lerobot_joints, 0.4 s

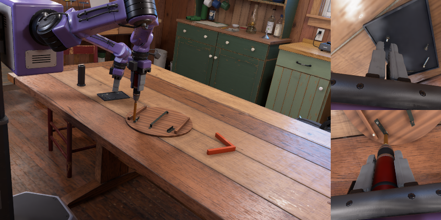R joints 130 50 39 121 -55 -75 -112, 430 -221 178, 0 0 -100, 15 -99 0, 31. L joints 74 24 84 70 -71 -95 -145, 552 132 29, -8 7 -99, -67 -75 0, 10. Torso joints 763. Base. Camera -372 -1288 639, 62 68 -38, 76 -63 12
{"right_j1.pos": 130.5, "right_j2.pos": 49.9, "right_j3.pos": 39.1, "right_j4.pos": 120.9, "right_j5.pos": -55.1, "right_j6.pos": -74.5, "right_j7.pos": -111.6, "right_grip.pos": 33, "left_j1.pos": 73.7, "left_j2.pos": 24.1, "left_j3.pos": 84.1, "left_j4.pos": 70.1, "left_j5.pos": -70.9, "left_j6.pos": -94.6, "left_j7.pos": -145.2, "left_grip.pos": 10, "t1.pos": 762.7, "forward.pos": 0.0, "left.pos": 0.0, "turn_left.pos": 0.0}

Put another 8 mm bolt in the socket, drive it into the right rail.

{"right_j1.pos": 130.2, "right_j2.pos": 49.9, "right_j3.pos": 39.0, "right_j4.pos": 120.9, "right_j5.pos": -55.5, "right_j6.pos": -74.2, "right_j7.pos": -111.6, "right_grip.pos": 0, "left_j1.pos": 73.7, "left_j2.pos": 24.2, "left_j3.pos": 84.1, "left_j4.pos": 70.2, "left_j5.pos": -70.9, "left_j6.pos": -94.6, "left_j7.pos": -145.1, "left_grip.pos": 11, "t1.pos": 762.8, "forward.pos": 0.0, "left.pos": 0.0, "turn_left.pos": 0.0}
